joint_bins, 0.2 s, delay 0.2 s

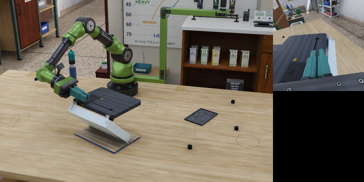R joints 27 45 6 80 37 103 22, 520 1 199, 24 93 -28, 97 -25 1, 6. Camera 1824 575 840, -88 -24 -40, -26 97 -1

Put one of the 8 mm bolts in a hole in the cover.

128 129 128 130 129 126 126 1
